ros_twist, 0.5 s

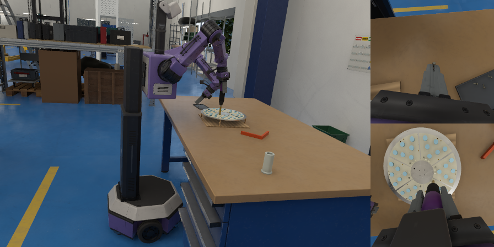R 466 -79 219, 20 -1 -98, -3 -100 1, 36. L 398 200 75, -58 28 -77, 44 90 0, 2. Base. Camera -311 -1701 523, 30 91 -29, 95 -29 8

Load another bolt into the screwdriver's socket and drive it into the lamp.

right_twist: {linear: {x: 0.000, y: 0.000, z: 0.000}, angular: {x: 0.00, y: 0.00, z: 0.00}}
right_gripper: {position: 0.000}
left_twist: {linear: {x: -0.038, y: -0.085, z: 0.007}, angular: {x: -0.01, y: 0.43, z: 1.26}}
left_gripper: {position: 0.000}
cmd_vel: {linear: {x: 0.000, y: 0.000}, angular: {z: 0.000}}
